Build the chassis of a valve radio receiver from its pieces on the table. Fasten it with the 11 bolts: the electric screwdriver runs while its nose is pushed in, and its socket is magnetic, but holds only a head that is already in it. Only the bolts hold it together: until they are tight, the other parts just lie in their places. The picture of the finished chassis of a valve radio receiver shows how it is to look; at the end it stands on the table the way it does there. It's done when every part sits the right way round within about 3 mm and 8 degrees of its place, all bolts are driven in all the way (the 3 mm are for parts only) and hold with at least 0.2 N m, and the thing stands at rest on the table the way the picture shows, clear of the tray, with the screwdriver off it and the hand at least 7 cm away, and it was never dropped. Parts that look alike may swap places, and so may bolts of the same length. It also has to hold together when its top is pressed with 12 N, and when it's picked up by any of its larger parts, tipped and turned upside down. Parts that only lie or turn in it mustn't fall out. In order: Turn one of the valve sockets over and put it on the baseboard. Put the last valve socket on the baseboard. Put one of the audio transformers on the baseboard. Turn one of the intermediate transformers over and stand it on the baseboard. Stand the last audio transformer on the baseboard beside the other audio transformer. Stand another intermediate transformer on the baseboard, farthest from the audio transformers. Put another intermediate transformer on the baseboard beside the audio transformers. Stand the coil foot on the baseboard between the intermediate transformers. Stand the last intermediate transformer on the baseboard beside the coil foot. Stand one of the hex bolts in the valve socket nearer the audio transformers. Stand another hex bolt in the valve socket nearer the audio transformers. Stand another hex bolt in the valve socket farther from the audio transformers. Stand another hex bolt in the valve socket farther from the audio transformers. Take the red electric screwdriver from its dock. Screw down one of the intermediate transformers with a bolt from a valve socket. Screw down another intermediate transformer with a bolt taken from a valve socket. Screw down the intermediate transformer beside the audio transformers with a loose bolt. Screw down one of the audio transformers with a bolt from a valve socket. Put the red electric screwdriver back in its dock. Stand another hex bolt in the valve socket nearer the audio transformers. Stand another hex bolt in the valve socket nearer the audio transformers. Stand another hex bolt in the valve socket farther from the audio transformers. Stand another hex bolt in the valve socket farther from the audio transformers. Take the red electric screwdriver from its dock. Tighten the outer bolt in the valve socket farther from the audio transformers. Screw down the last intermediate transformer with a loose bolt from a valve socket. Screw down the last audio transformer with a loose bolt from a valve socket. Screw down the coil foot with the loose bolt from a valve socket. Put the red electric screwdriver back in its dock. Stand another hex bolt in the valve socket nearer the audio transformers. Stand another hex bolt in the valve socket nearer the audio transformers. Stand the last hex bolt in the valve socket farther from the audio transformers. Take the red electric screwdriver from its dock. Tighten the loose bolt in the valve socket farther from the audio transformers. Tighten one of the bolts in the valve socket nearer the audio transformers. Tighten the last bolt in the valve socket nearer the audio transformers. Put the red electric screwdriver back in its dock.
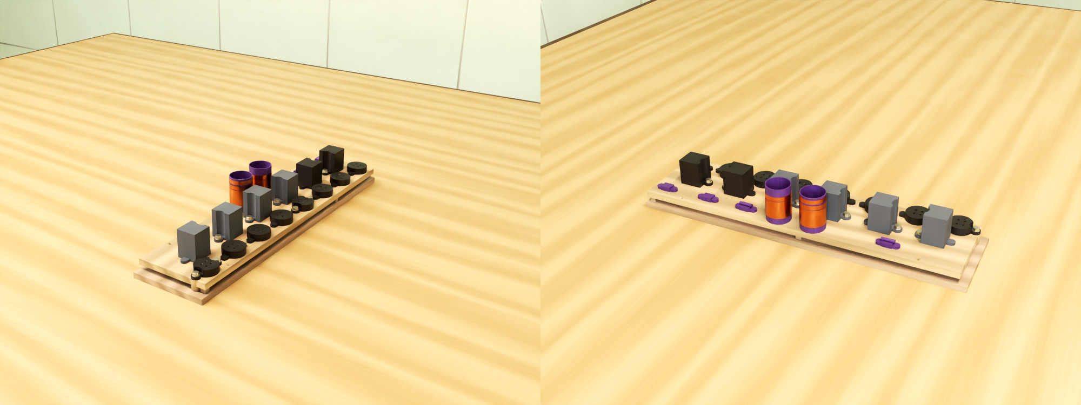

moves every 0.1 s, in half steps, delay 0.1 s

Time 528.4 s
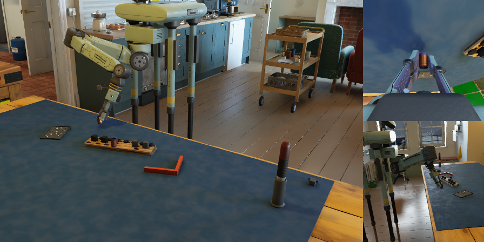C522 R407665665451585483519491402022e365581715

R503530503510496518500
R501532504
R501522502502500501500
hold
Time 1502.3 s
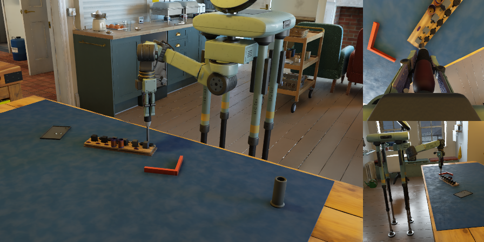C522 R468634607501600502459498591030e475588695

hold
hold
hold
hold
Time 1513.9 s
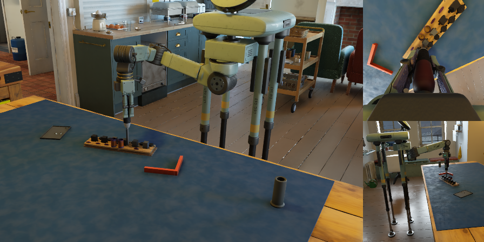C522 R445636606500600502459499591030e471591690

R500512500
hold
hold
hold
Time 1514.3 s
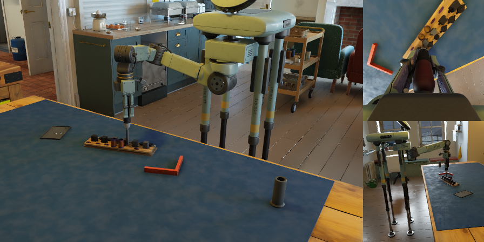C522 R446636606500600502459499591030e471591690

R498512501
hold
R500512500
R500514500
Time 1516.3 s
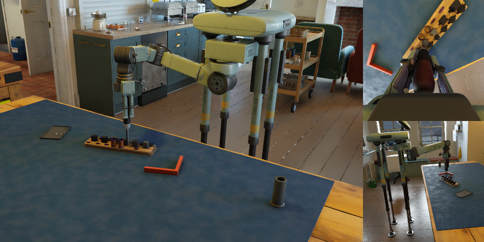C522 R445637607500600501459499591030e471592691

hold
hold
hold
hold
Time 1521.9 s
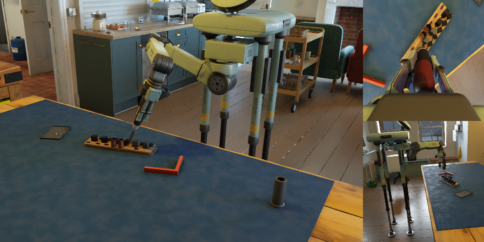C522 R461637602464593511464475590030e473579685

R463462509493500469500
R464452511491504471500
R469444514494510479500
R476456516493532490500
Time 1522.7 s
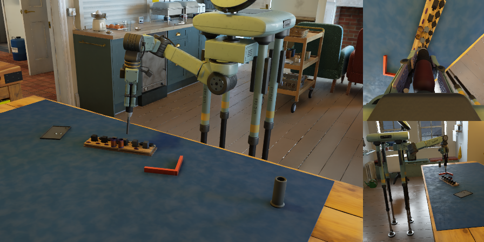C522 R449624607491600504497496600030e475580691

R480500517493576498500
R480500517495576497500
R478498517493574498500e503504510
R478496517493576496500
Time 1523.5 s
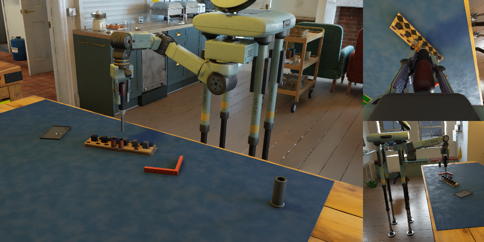C522 R439624615498600500591501542030e479578695

R485514511499554496500e493518504
R491522505499530498500
R496528501500512500500
R500518500e495516504
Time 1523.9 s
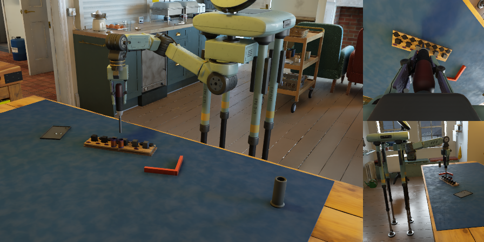C522 R436627617501600499600499505030e478580696

hold
hold
hold
hold
hold
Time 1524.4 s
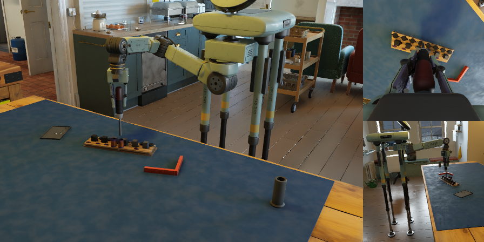C522 R436630617501600499600499504030e478582696

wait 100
R501500498
R501504496
R501506496
R503506495
R503508495
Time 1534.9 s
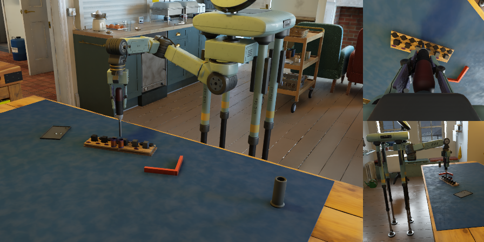C522 R436631616501600499600499504030e477583696

R501508496
R501508498
R502508499
R500506500
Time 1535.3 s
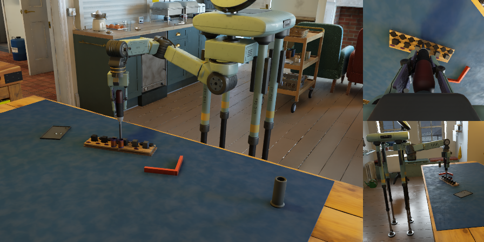C522 R437633615501600499600499504030e477583696

R500504500
R500502500
R502502499
hold
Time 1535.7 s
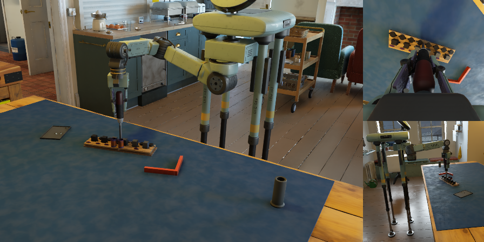C522 R437634615501600499600499504030e476584696

R500500500499498498500
R500500500499486498500
R500500500500472500500
R500500500500466500500
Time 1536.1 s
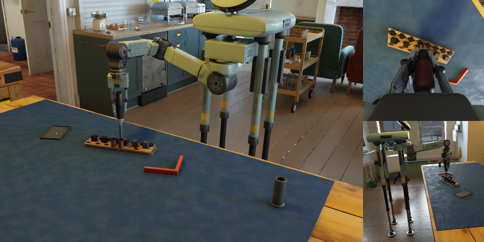C522 R437635615501600499599499511030e476585696

R500500500500466500500
R500500500500466500500
R500500500500466500500
R500500500500466500500
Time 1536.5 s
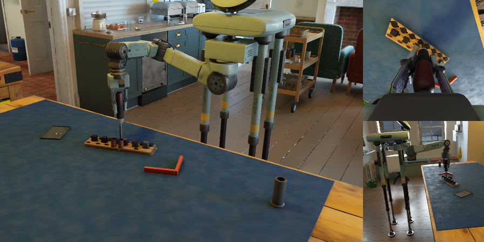C522 R437635615501600500593499537030e475587696

R500502500500466500500
R498502501500466500500
R498502499500466500500
R498502499500466500500
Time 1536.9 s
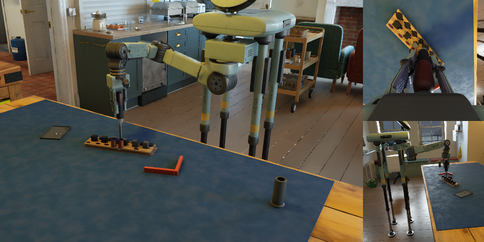C522 R436635615501600500580499559030e475589695

R499500498498466499500
R500500500498466499500
R500502500498466501500
R500502500498466501500
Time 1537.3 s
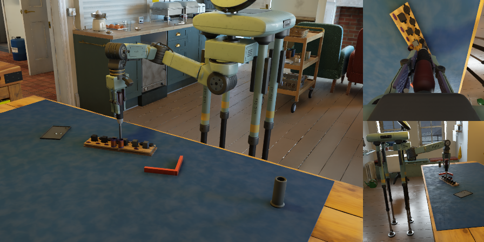C522 R436635615502600501562498578030e474591695

R500502500498466501500e505492503
R500502500499466498500e509478503
R501502502499466498500
R501502502498466501500
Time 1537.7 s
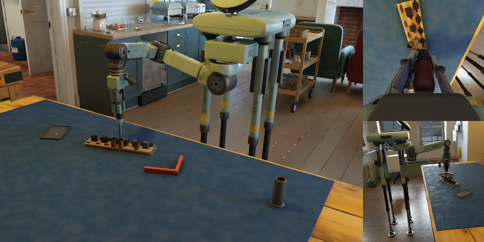C522 R436635615501600501537498593030e474589695

R501502502500470500500
R499502502499480498500
hold
hold
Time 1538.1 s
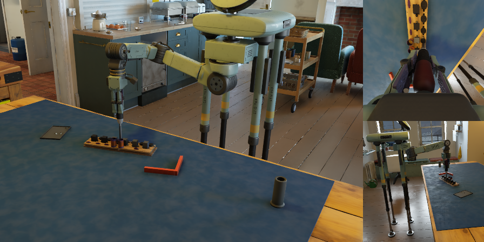C522 R436635616501600501522499598030e474590695

hold
hold
hold
R502500499
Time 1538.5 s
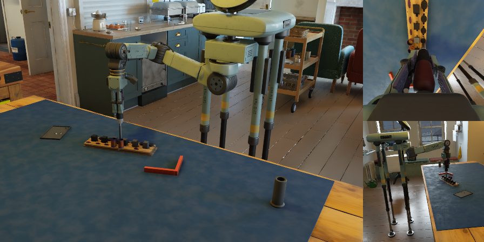C522 R436635616501600500522499598030e474590695

R502496499
R500494500
hold
hold
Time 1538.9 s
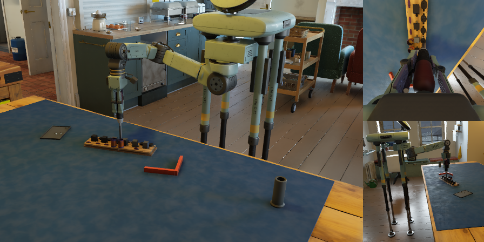C522 R436634616502600501522499597030e474590695

hold
hold
hold
hold
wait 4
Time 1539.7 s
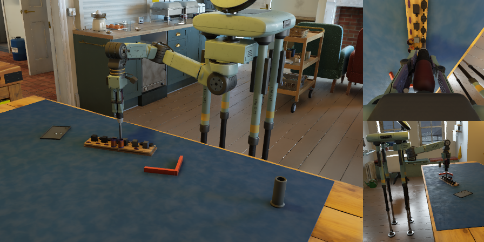C522 R436634616502600501523499597030e474590695

hold
hold
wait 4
R499496498
hold
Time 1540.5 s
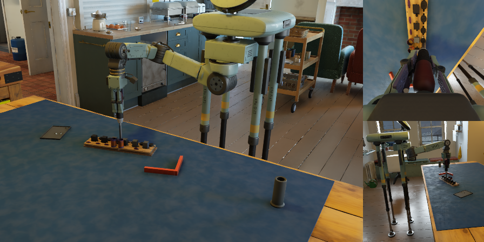C522 R436634616502600501523499597030e474590695

R499494498
R500492500
R500488500
R500480500
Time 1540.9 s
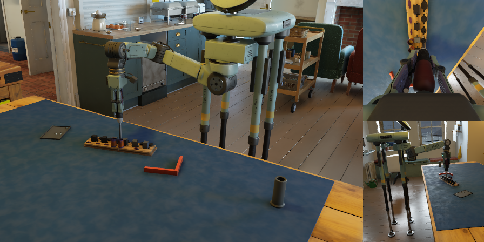C522 R436633615502600501523499597030e474589694

R496468499
R487456500
R466456500
R437474498
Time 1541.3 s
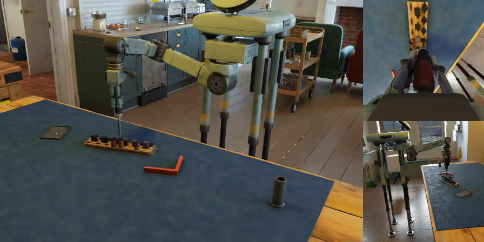C522 R435627615502600501523499597030e474587693

R416492499501500502500
R414500499
R425504502
R446514502
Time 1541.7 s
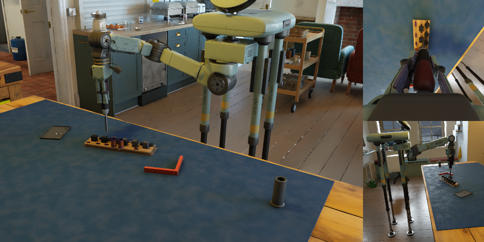C522 R419624615502600501523498597030e470586684

R467522502
R486526502
R498520501
R502508499
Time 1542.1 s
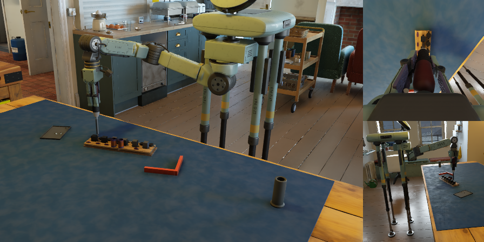C522 R411628615501600501523499597030e468588681

hold
hold
hold
R500498500
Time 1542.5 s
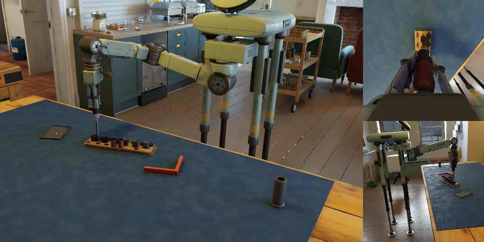C522 R411630615501600501522499597030e468589681

hold
hold
hold
hold
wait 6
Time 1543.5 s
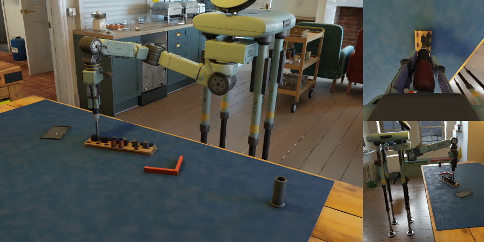C522 R411630615501600501523499597030e468589681

hold
hold
hold
hold
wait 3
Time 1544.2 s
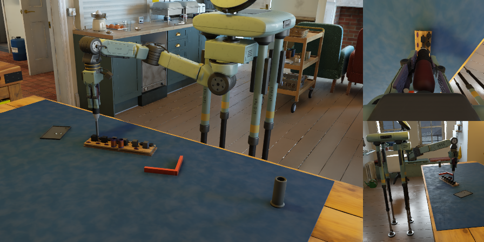C522 R411630615501600501522499597030e468589681

hold
hold
hold
hold
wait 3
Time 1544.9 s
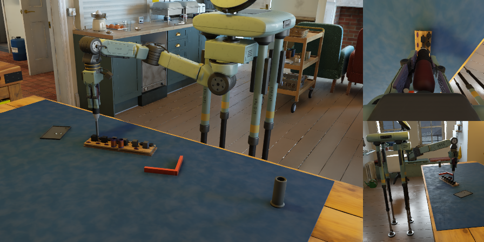C522 R411630615501600501523499597030e468589681

hold
hold
hold
hold
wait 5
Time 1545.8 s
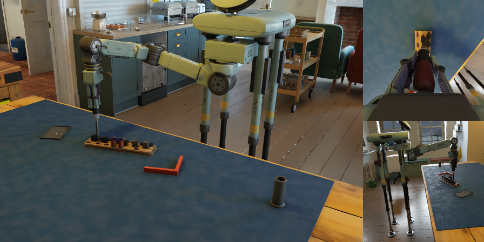C522 R411630615501600501522499597030e468589681

hold
hold
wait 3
R500500500
R498502501
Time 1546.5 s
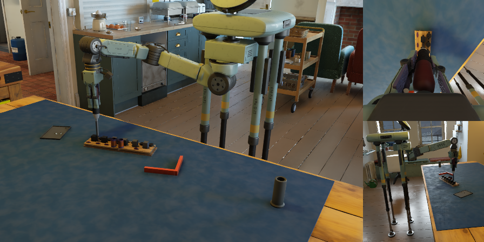C522 R411630615501600501522499597030e468589681

R498506501
R498506501
R498508501
R496508501
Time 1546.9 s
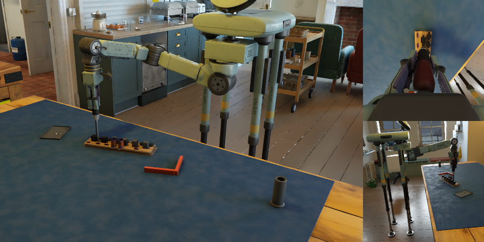C522 R410631615501600501522499597030e468590681

R496508501
R498504501
R500502500
hold
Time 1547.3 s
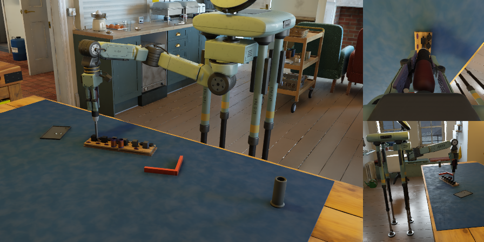C522 R410633616501600501523499597030e468591681

R501502502
hold
R502502499
hold
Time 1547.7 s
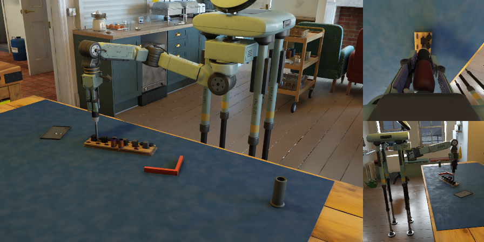C522 R410634616501600501522499597030e468591681

R500502500
R500504500
R501504502
R501502502
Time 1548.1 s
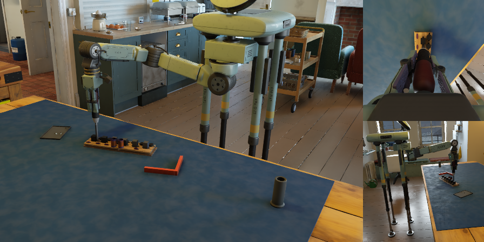C522 R410635616501600501522499597030e467592682

R500498500
hold
hold
hold
